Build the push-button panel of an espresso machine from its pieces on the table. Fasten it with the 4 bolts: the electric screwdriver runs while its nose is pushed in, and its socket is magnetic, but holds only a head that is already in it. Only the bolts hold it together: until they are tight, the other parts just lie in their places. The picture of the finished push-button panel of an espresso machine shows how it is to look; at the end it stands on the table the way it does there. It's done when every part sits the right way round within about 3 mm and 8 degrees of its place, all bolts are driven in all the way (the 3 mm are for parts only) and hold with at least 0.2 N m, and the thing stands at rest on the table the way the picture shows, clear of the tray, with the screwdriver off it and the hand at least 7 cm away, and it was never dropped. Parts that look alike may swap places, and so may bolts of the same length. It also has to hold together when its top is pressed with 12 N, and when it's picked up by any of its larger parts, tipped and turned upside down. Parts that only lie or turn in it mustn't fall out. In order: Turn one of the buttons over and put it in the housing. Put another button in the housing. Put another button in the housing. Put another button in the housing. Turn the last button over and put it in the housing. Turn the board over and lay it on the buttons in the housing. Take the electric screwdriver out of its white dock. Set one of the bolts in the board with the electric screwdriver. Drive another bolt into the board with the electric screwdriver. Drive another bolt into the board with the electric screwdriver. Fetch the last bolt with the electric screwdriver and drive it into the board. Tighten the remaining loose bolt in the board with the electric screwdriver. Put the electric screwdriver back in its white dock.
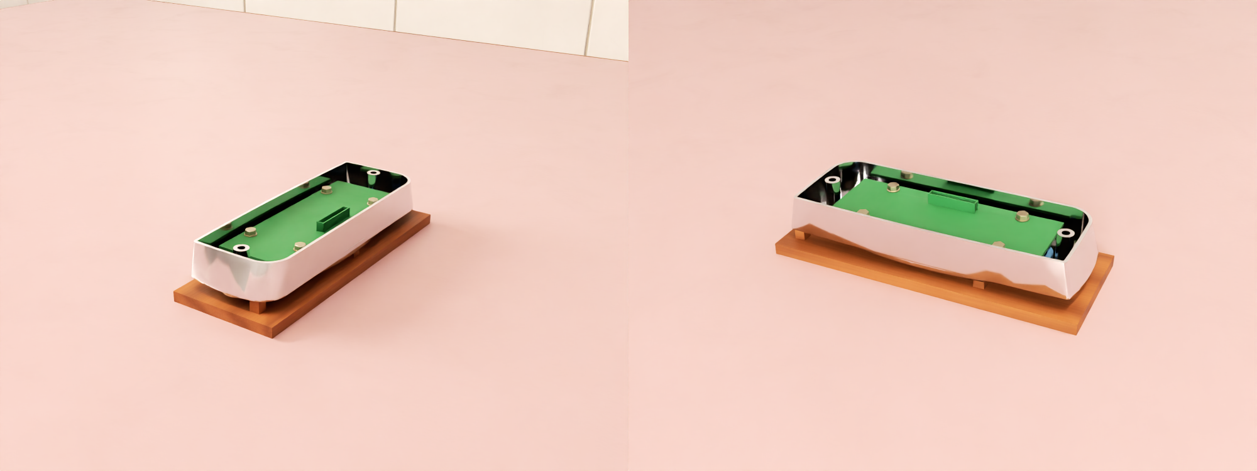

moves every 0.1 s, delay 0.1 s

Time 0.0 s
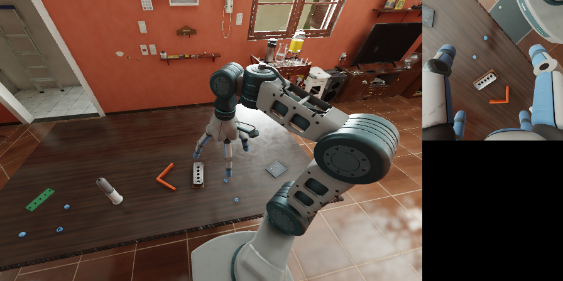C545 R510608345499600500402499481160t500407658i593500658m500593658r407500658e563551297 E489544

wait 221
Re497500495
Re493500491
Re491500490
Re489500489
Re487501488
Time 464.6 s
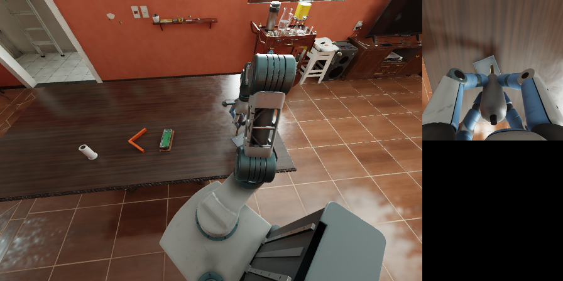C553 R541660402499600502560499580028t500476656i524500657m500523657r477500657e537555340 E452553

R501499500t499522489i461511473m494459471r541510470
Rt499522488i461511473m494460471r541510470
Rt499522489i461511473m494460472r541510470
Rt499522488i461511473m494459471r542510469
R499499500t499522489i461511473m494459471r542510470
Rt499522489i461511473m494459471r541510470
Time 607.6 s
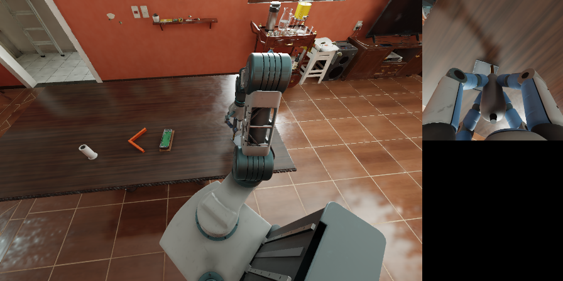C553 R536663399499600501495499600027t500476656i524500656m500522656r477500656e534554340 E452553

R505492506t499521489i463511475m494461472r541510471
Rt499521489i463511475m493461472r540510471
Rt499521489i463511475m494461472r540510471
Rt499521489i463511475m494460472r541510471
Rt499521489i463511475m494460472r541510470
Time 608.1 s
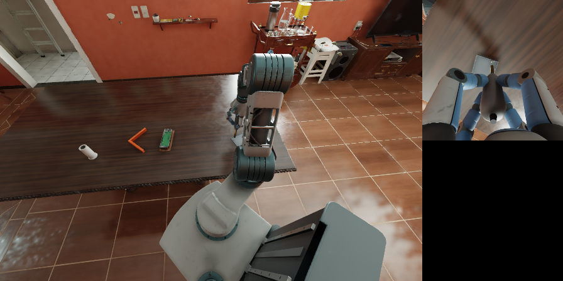C553 R538660401499600501495498600027t500476656i524500657m500522656r477500656e535555340 E452553

Rt499521489i463511475m494461472r541510471
Rt499521489i463511475m493461472r540510471
Rt499521489i462511475m494461472r540510471
Rt499521489i462511475m494460472r541510471
Rt499521489i463511475m494460472r541510470
Rt499521489i462511475m494461472r541510471
Rt499521489i462511475m494461472r540510471
Rt499521489i462511475m494461472r540510471
Rt499521489i462511475m494460472r541510471
Rt499521489i462511475m494460472r541510470
Rt499521489i462511475m494461472r541510471
Rt499521489i462511475m494461472r540510471
Rt499521489i462511475m494460472r540510471
Rt499521489i462511475m494460472r541510471
Rt499521489i462511474m494461472r541510470
Rt499521489i462511475m494461472r541510471
Rt499521489i462511475m494461472r540510471
Rt499521489i462511475m494460472r540510471
Rt499521489i462511475m494460472r541510471
Rt499521489i462511474m494461472r541510470
Rt499521489i462511474m494461472r541510470
Rt499521489i462511475m494461472r540510471
Rt499521489i462511475m494460472r540510471
Rt499521489i462511475m494460472r540510471
Rt499521489i462511474m494461472r541510470
Rt499521489i462511474m494461472r541510470
Rt499521489i462511475m494461472r540510471
Rt499521489i462511475m494460472r540510471
Rt499521489i462511475m494460472r540510471
Rt499521489i462511474m494461472r541510470
R504499495503500503500t499521489i462511474m494461472r541510470
R510499488507500508500t499521489i462511474m494461472r540510471
R519500479512500513500t499521489i462511474m494460472r540510471
R523502474516500518500t499521489i462511475m494460472r541510471
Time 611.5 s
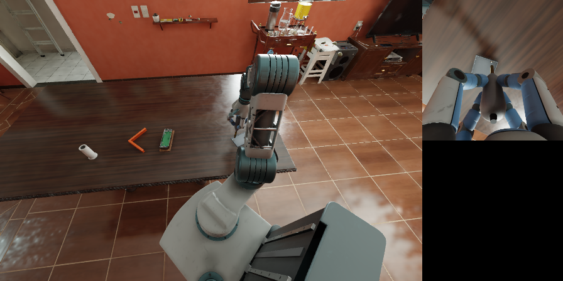C553 R539661399494600506495494600027t500476656i524500657m500522656r477500656e539554336 E452553

R526506473518500520500t499521489i462511474m494461472r541510470
R528510473519500521500t499521489i462511474m494461472r541510470
R526515473519500522500t499521489i462511474m494461472r540510471
R523519472520500523500t499521489i462511475m494460472r540510471
R521523473520500522500t499521489i462511475m494460472r541510471
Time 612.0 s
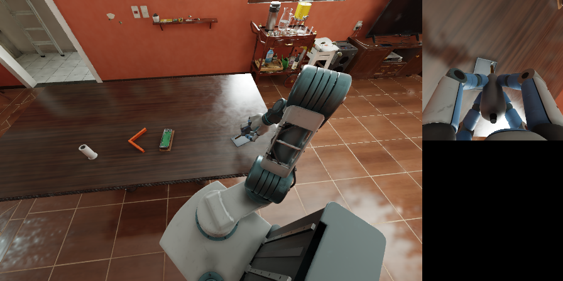C553 R551665387462585535503463593027t500476656i524500657m500522656r477500656e561555322 E452553

R521527476520501522500t499521489i462511474m494460472r541510470
R519529480520501522500t499521489i462511474m494461472r541510470
R516531482519501521500t499522489i462511474m494461472r540510471
R510529487516501517500t499522489i462511474m494460472r540510471
R505524493512501513500t499521489i462511475m494460472r540510471
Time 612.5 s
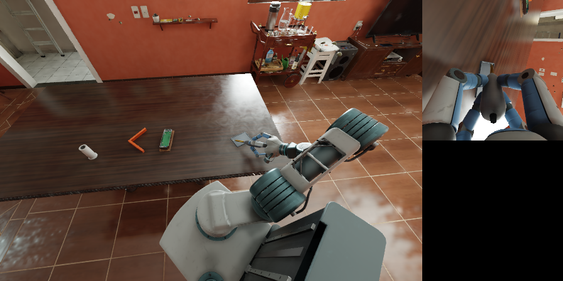C553 R560678376435548559523438575027t500476656i524500657m500522656r477500656e598586317 E452553

R502515498507500507500t499522489i462511475m494460472r541510471
R500507499503500503500t499522489i462511474m494461472r541510470
Rt499522489i462511474m494461472r540510471
Rt499522489i462511474m494461472r540510471
Rt499522489i462511474m494460472r540510471
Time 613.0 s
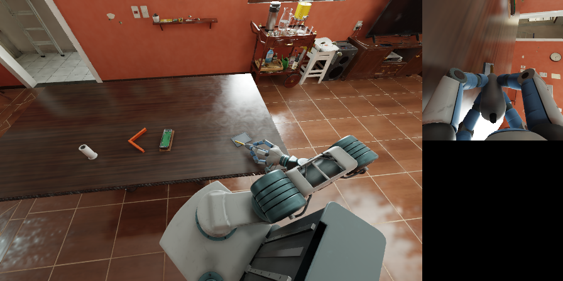C553 R562685374430532564531433568027t500476656i524500657m500522656r477500656e606605313 E452553

R500499500t499522489i462511475m494460472r540510471
Rt499522489i462511474m494461472r541510471
Rt499522488i462511474m494461472r541510470
Rt499522489i462511474m494461472r540510471
Rt499522489i462511474m494460472r540510471
Rt499522489i462511474m494460472r540510471
Rt499522489i462511474m494461472r540510471
Rt499522488i462511474m494461472r541510470
Rt499522489i462511474m494461472r541510471
Rt499522489i462511474m494460472r540510471
Rt499522489i462511474m494460472r540510471
Rt499522489i462511474m494461472r540510471
Rt499522488i462511474m494461472r540510470
Rt499522489i462511474m494461472r540510471
Rt499522489i462511474m494461472r540510471
Rt499522489i462511474m494461472r540510471
Rt499522489i462511474m494461472r540510471
R500501501t499522489i462511474m494461472r540510471
R500503502t499522489i462511474m494461472r540510471
R499503503t499522489i462511474m494461472r540510471
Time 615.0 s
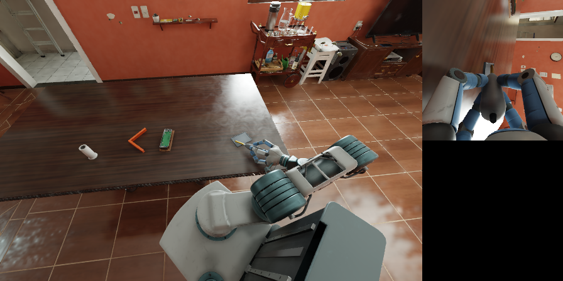C553 R562686375431533564531433568027t500476656i524500657m500522656r477500656e606604313 E452553

R498502503t499522489i462511474m494461472r540510471
R498501503t499522489i462511474m494461472r540510471
R497500504t499522489i462511474m494461472r540510471
R496500505t499522488i462511474m494461472r541510470
R495500505t499522488i462511474m494461472r541510470
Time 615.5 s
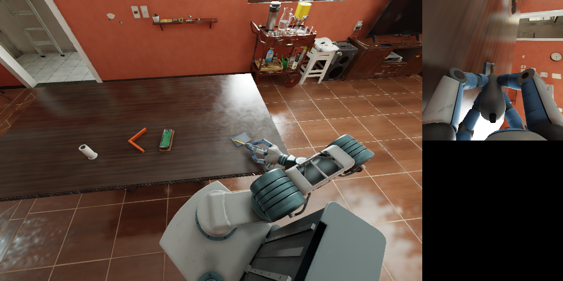C553 R560687377431533564531433568027t500476656i524500657m500522656r477500656e606606316 E452553

R495500504t499522488i462511474m494461472r540510471
R495500504t499522488i462511474m494461472r540510471
R495501503t499522488i462511474m494461472r540510470
R496501503t499522488i462511474m494461472r541510470
R498501502t499522488i462511474m494462473r541510470
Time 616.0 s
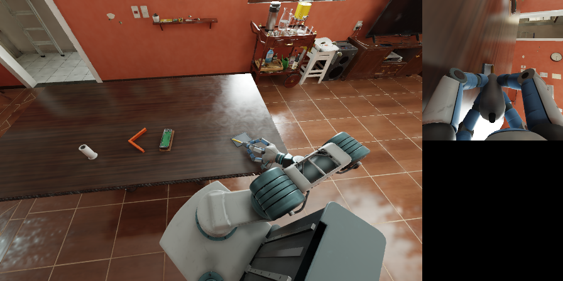C553 R558687379431532564531433568027t500476656i523500656m500522656r477500656e605606318 E452553

R498501502t499522488i462511474m493462474r540510471
R497501502t499522488i462510474m493462474r540510471
R497500502t499522488i462510474m493462474r540510471
R496501502t499522488i462510474m493462474r540510470
R497501502t499522488i462510474m493462474r540510471
R499500501t499522488i462510474m493463474r540510471
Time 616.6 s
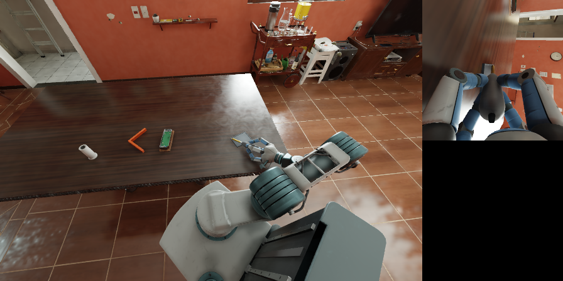C553 R557688380431532565532433567027t500476656i523500656m500522656r477500656e605607319 E452553

R501499499t499522488i462510474m493463474r540510471
R503496496t499522488i462510474m493462474r540510471
R506493493t499522488i462510474m494461473r541510470
R505486497497500496500t499522488i462510474m494461473r540510471
R500479505493500492500t499522488i462510474m494461472r540510471
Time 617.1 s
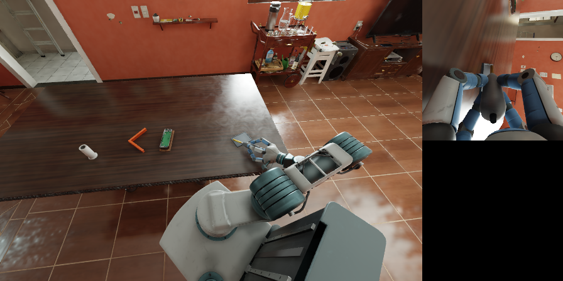C553 R559686378431533564531433568027t500476656i523500656m500522656r477500656e605605317 E452553

R495471515488499487500t499522488i462510474m494461472r540510471
R493463521484500483500t499522488i462510474m494461472r540510471e448422514
R491459525482500480500t499522488i462510474m494461472r540510471
R488460527481499479500t499522488i462510474m494461472r540510471
R486465530481499479500t499522488i462510474m494461472r540510471
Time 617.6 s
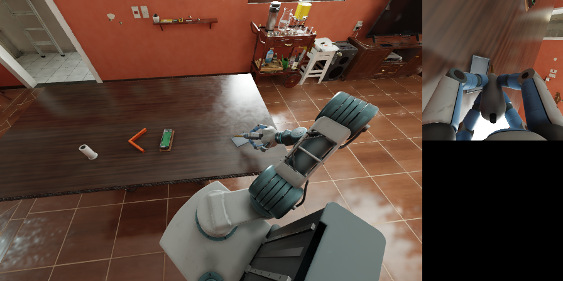C553 R556668388447570548511449585027t500476656i523500656m500522656r477500656e577565324 E452553

R486469532481500479500t499522488i462510474m494461472r540510471
R484472533481500479500t499522488i462510474m494461472r540510471
R482474536481500479500t499522488i462510474m494461472r540510470
R481479537481500479500t499522488i462510474m494461472r541510470
R481484535482500480500t499522488i462510474m494461472r541510470
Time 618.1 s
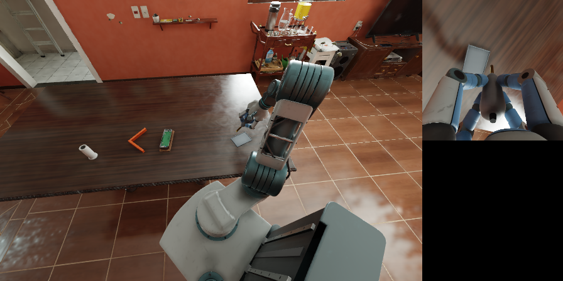C553 R549656403475594522498477597027t500476656i523500656m500522656r477500656e553555329 E452553

R482489529485500483500t499522488i462510474m494461473r540510471
R486493522489500487500t499522488i462510474m494461473r541510470
R492496513493500492500t499522488i462510474m494461473r541510470
R497498505497500496500t499522488i462510474m494461473r541510470
Rt499522488i462510474m494461473r541510470
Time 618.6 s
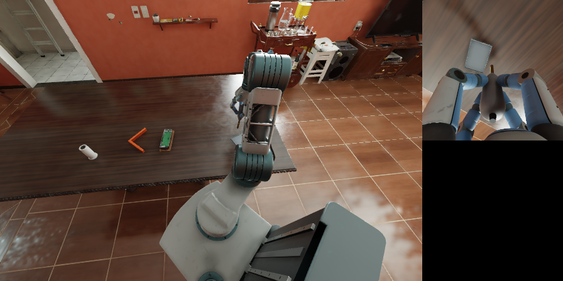C553 R543652414498600501495499600027t500476656i523500656m500522656r477500656e537558347 E452553

Rt499522488i462510474m494461473r541510470
R500500500t499522488i462510474m494461473r541510470
Rt499522488i462510474m494461473r541510470
Rt499522488i462510474m494461473r541510470
Rt499522488i462510474m494461473r541510470
Rt499522488i462510474m494461473r541510470
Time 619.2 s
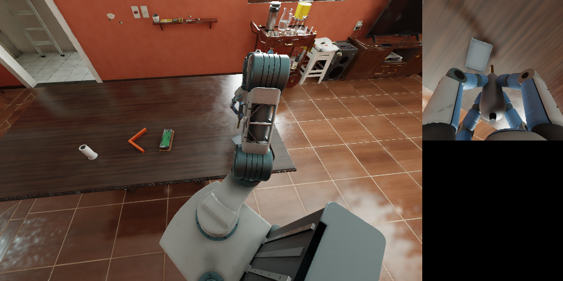C553 R543652414498600502495498600027t500476656i523500656m500522656r477500656e537558347 E452553

Rt499522488i462510474m494461473r541510470
Rt499522488i462510474m494461473r541510470
Rt499522488i462510474m494461473r541510470
Rt499522488i462510474m494461473r541510470
Rt499522488i462510474m494461473r541510470
Rt499522488i462510474m494461473r541510470
Rt499522488i462510474m494461473r541510470
Rt499522488i462510474m494461473r541510470
Rt499522488i462510474m494461473r541510470
Rt499522488i462510474m494461473r541510470
Rt499522488i462510474m494461473r541510470
Rt499522488i462510474m494461473r541510470
Rt499522488i462510474m494461473r541510470
Rt499522488i462510474m494461473r541510470
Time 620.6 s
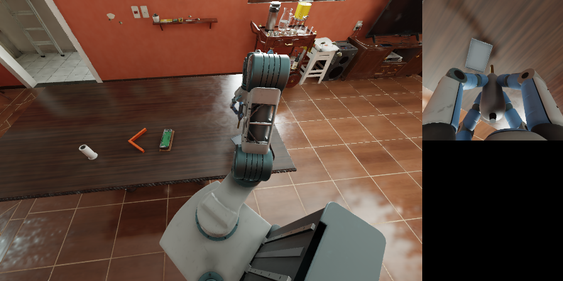C553 R543652414498600502495498600027t500476656i523500656m500522656r477500656e537558347 E452553

Rt499522488i462510474m494461473r541510470
Rt499522488i462510474m494461473r541510470
Rt499522488i462510474m494461473r541510470
Rt499522488i462510474m494461473r541510470
Rt499522488i462510474m494461473r541510470
Rt499522488i462510474m494461473r541510470
Rt499522488i462510474m494461473r541510470
Rt499522488i462510474m494461473r541510470
Rt499522488i462510474m494461473r541510470
Rt499522488i462510474m494461473r541510470
Rt499522488i462510474m494461473r541510470
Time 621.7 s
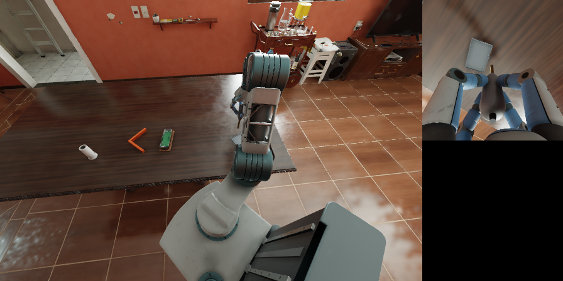C553 R543652414498600502495498600027t500476656i523500656m500522656r477500656e537558347 E452553

Rt499522488i462510474m494461473r541510470
Rt499522488i462510474m493461473r541510470
Rt499522488i462510474m493461473r541510470
Rt499522488i462510474m493461473r541510470
Rt499522488i462510474m493461473r541510470
Rt499522488i462510474m493461473r541510470
Rt499522488i462510474m493461473r541510470
Rt499522488i462510474m493461473r541510470
Rt499522488i462510474m493461473r541510470
Rt499522488i462510474m493461473r541510470
Rt499522488i462510474m493461473r541510470
Rt499522488i462510474m493461473r541510470
Rt499522488i462510474m493461473r541510470
Rt499522488i462510474m493461473r541510470
Rt499522488i462510474m493461473r541510470
Rt499522488i462510474m493461473r541510470
Rt499522488i462510474m493461473r541510470
Rt499522488i462510474m493461473r541510470
Rt499522488i462510474m493461473r541510470
Rt499522488i462510474m493461473r541510470
Rt499522488i462510474m493461473r541510470
Rt499522488i462510474m493461473r541510470
Rt499522488i462510474m493461473r541510470
Rt499522488i462510474m493461473r541510470
